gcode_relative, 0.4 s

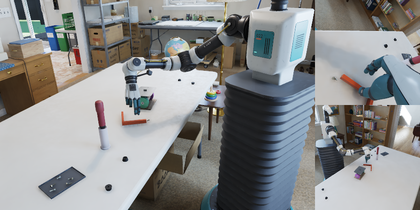R 438 -465 84, 1 -6 -100, 43 90 -5, 38, tips 16 29 127, 22 81 128, 6 84 125, -10 40 61, -21 39 55. Base. Camera 1040 605 682, -51 -74 -43, -81 58 -4

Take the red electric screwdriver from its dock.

G91 G1 X65.9 Y-11.8 Z54.6 A-3.5 B-1.9 C-16.0 S64.5
M100 (thumb) -1.5 -24.4 -0.3
M100 (index) 1.3 7.8 -2.3
M100 (middle) 0.0 5.8 0.3
M100 (ring) 0.1 -0.2 2.3
M100 (little) -0.2 1.0 3.4
